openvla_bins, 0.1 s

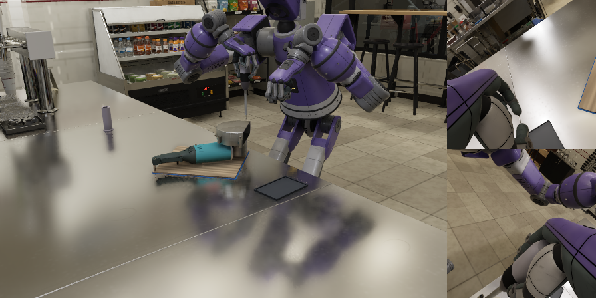R 82 -274 1517, 8 93 37, 90 9 -42, 29, tips 15 22 124, 23 66 125, 6 67 126, -10 43 55. L 172 -139 1277, 2 94 35, 76 -24 60, 7, tips 17 -31 107, 18 -63 108, 6 -43 74, -10 -40 66. Base. Camera 572, -2 -94 -34

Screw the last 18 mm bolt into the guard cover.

128 128 128 128 128 128 38 129 128 127 128 128 128 128 128 128 128 128 128 128 128 128 128 128 128 19 128 128 128 128 128 128 128 128 128 128 128 128 128 128 128
